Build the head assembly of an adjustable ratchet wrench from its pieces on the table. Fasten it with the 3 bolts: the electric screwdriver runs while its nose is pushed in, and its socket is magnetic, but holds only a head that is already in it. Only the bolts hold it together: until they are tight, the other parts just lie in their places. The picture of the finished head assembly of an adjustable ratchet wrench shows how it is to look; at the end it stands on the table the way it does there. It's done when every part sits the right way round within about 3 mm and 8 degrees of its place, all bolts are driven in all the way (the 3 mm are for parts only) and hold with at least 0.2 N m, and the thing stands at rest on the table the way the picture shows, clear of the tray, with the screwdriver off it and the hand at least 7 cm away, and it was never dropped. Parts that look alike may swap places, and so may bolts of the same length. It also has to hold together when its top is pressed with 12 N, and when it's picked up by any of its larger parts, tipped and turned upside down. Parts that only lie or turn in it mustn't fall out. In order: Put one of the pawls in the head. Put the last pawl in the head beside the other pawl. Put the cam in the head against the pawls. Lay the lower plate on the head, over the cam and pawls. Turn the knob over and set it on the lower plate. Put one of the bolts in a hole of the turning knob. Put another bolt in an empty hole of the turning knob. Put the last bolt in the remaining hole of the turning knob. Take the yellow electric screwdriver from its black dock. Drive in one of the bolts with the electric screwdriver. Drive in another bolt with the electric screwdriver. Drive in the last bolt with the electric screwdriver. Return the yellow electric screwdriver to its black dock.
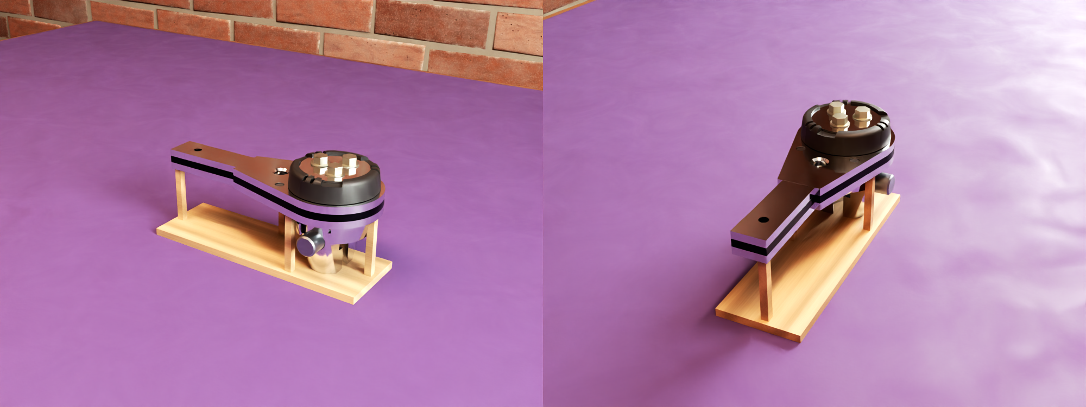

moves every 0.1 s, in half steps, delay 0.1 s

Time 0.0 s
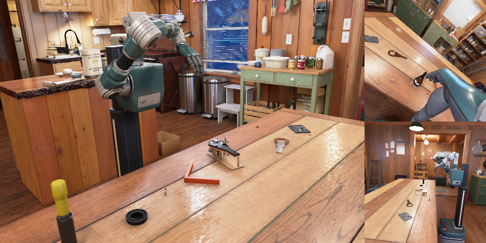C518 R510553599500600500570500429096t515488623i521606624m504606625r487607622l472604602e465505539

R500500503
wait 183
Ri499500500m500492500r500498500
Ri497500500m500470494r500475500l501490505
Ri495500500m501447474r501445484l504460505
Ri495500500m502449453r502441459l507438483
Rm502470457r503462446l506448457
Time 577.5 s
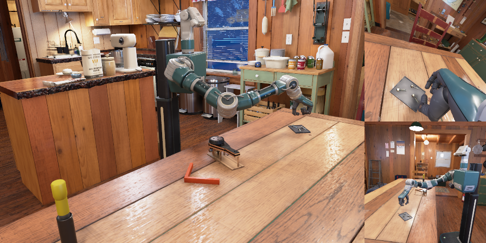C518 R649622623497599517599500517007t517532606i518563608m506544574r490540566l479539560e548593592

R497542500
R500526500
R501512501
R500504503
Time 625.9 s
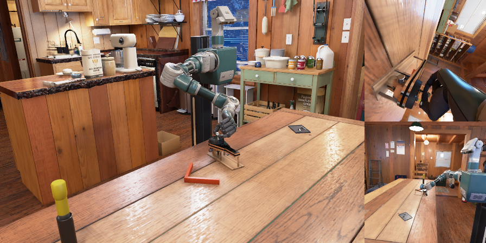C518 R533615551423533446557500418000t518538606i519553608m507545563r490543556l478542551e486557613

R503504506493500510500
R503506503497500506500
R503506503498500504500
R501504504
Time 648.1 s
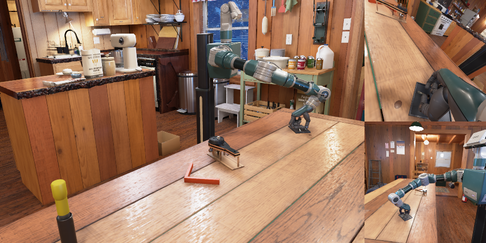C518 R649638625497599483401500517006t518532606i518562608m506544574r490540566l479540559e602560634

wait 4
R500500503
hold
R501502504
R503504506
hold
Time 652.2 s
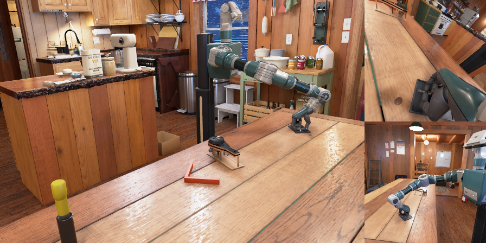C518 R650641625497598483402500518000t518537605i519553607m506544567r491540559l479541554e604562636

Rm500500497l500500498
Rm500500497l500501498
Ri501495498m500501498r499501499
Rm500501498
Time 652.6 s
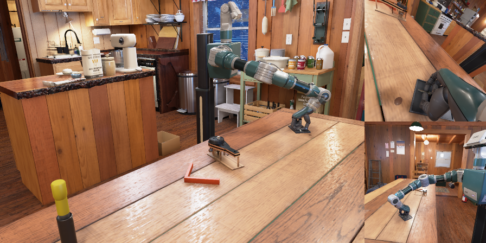C518 R650641626497598483402500518000t518538606i520553607m506545563r490541557l479541551e604562636

Rr499501499
Rr500501499
hold
Rr500501499
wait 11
Ri500495497
hold
hold
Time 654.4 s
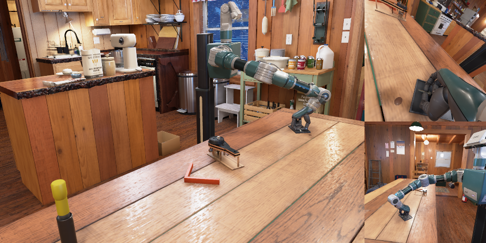C518 R650641625497598483402500518000t518537606i519553607m506545562r490543556l478542551e604562636

hold
hold
hold
Rt501504498
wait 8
R500496503
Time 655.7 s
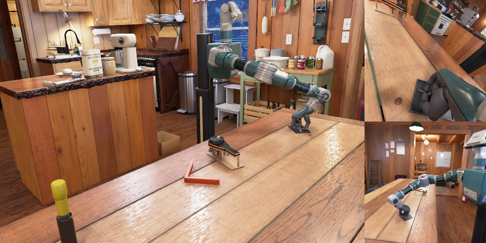C518 R650641625497598483402500518000t518537606i519553607m506545562r490543556l478542551e604562636

R500490503
R500480503500502500500
R497470503501506499500
R498462504506514497500t500505498
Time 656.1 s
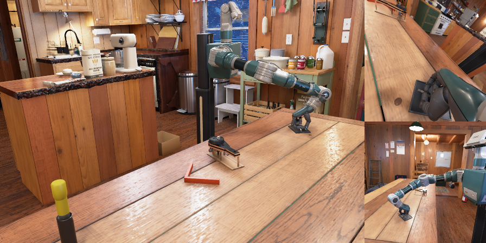C518 R650637626497599483402500520000t518537606i519553607m506545562r490543556l478542551e603561634

R500458506509524497500
R503460509513534496500
R504464507517540495500
R503468506517546492500
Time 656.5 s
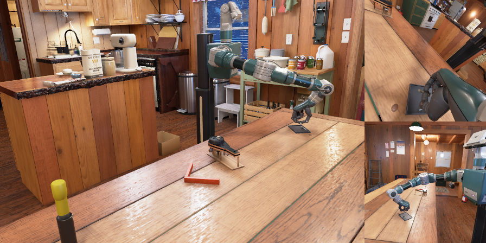C518 R651629627497600493409500542000t518537606i519553607m506545562r490543556l478542551e600559632

R504470507517548489500
R503470509517548489500e471494478
R503470509516548488500
R503470509513548485500
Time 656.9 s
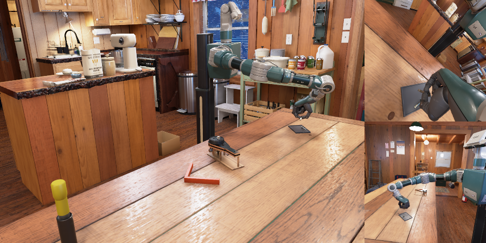C518 R652623629505600505430500571000t518537606i519553607m506545562r490543556l478542551e593558627

R503470509513548485500
R503468509512548483500
R504468507510548482500
R501468507509548480500e426494471
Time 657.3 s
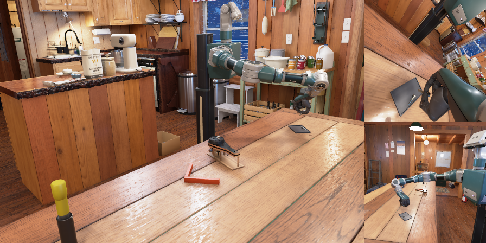C518 R654616630520598509460500592000t518537606i519553607m506545562r490543556l478542551e580558620

R501470507508548479500
R503468509505548479500
R501470510502548479500
R501470510499548479500
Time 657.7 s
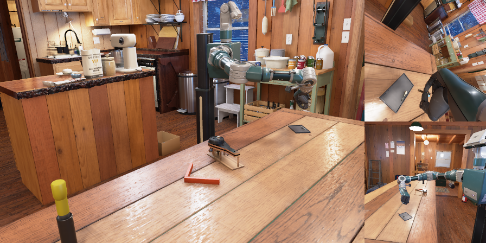C518 R655609631537593502495500600000t518537606i519553607m506545562r490543556l478542551e563556615

R503472509499548479500
R503470509496548479500e432484493
R503470509495548480500
R504468510493548479500
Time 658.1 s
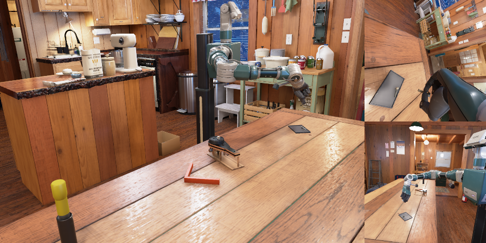C518 R656603631547587484531501595000t518537606i519553607m506545562r490543556l478542551e548553613

R504470510492548480500
R503470511491546481500
R504472513491544484500
R503476511490540487500
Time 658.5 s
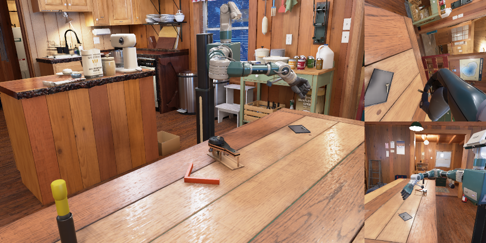C518 R657597632549578461561501579000t518538606i519553608m506545562r490543556l478542551e542550614

R503480509490536487500
R503486506492526491500
R503488506494516494500
R501494504497510497500
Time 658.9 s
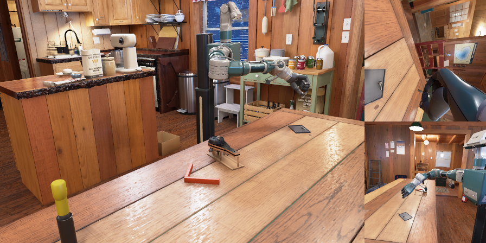C518 R658593633545573448575500566000t518538606i519553608m506545562r490543556l478542551e542551614

hold
Ri501495497
hold
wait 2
B500499499
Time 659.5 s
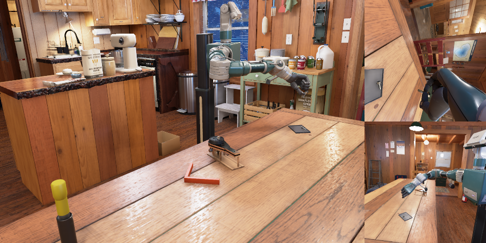C518 R658593633544572447577500564000t518538606i519553608m506545562r490543556l478542551e543551613

B500495493
B500487482
B500479471
B499471461
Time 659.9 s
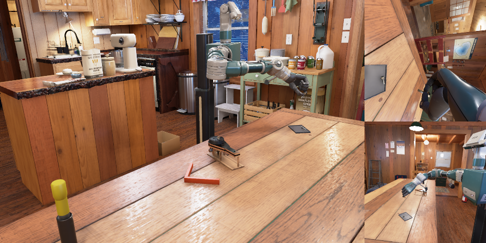C518 R651593624542572445580500560000t518538606i519553608m506545562r490543556l478542551e534551610

B498464452
B498459444
R498498504 B498455438
B497452434
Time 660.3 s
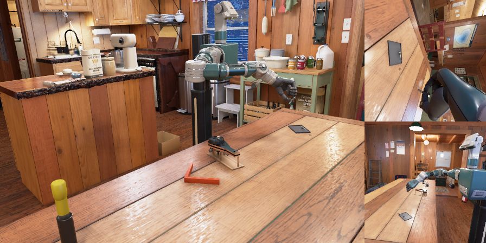C518 R621593595532572439588500547000t518538606i519553608m506545562r490543556l478542551e504551601

B497451433
B497451432
B497452434
R501498504 B497454437
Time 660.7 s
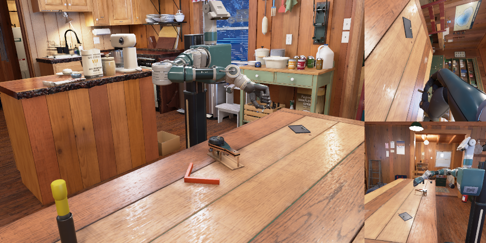C518 R578593567520572434596500528000t518538606i519553608m506545562r490543556l478542551e465551596

B498458443
B499464450
B499470458
B499477468
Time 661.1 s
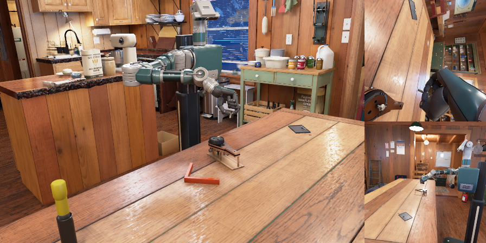C518 R542593552509572431599500513000t518538606i519553608m506545562r490543556l478542551e435551598

B499484479
B500493490
hold
hold
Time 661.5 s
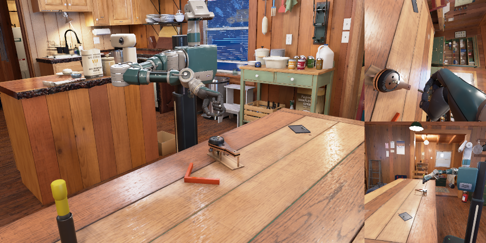C518 R533593549506572431600500509000t518538606i519553608m506545562r490543556l478542551e427551599

hold
hold
hold
hold
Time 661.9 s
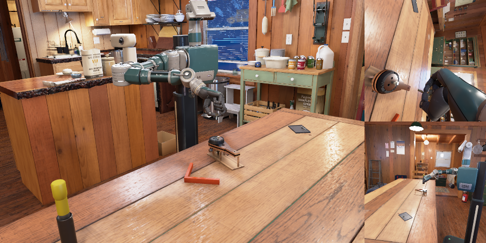C518 R533593549506572431600500509000t518538606i519553608m506545562r490543556l478542551e427551599

hold
hold
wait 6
R500506503
R500518506
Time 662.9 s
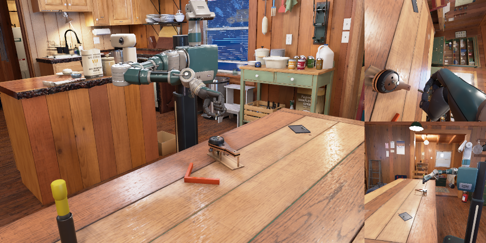C518 R533593549506572431600500509000t518538606i519553608m506545562r490543556l478542551e427551599

R498538507
R497554508
R494562508
R493562510499502501500
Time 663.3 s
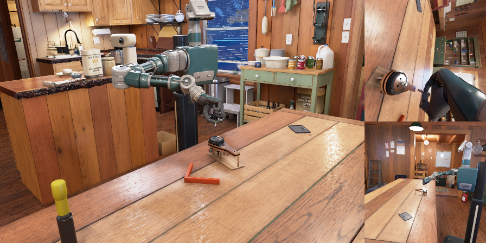C518 R532604550506572431600500509000t518538606i519553608m506545562r490543556l478542551e427555600

R494550508
R498530507
R500514506i501494496
hold
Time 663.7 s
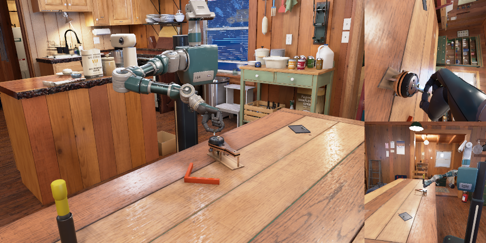C518 R531612551505572431600500508000t518538606i519553608m506545562r490543556l478542551e427558600

hold
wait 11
Rt500504499
hold
hold
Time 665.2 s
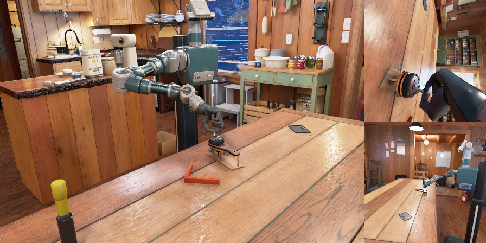C518 R531612551505572431600500508000t518538606i519553608m506545562r490543556l478542551e427558600

hold
hold
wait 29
R501500504499500499500
hold
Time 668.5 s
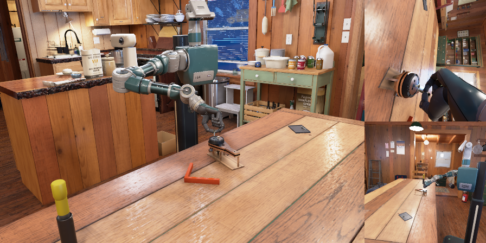C518 R531612551505572430600500508000t518538606i519553608m506545562r490543556l478542551e427558600

R498504507496500498500
R498508507492500500500
R498510507492500500500
R500508506493500498500
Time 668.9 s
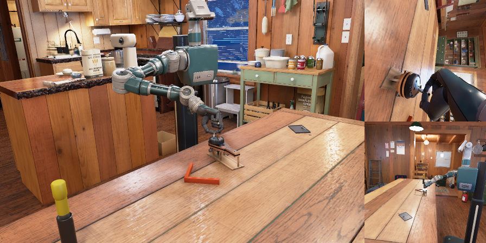C518 R531613552506569427600500508000t518538606i519553608m506545562r490543556l478542551e426560601

R500506506494500500500
R500506506497500500500
R501506504
R501506501
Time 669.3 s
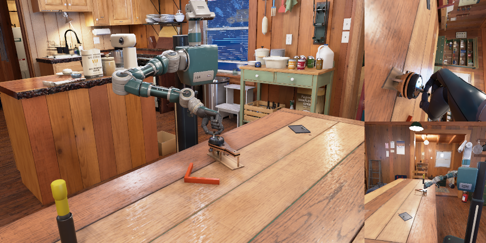C518 R531615552506567426600500508000t518538606i519553608m506545562r490543556l478542551e426561602

R501504501
R501502499497500500500
R501502499494500500500
R501502501492500500500
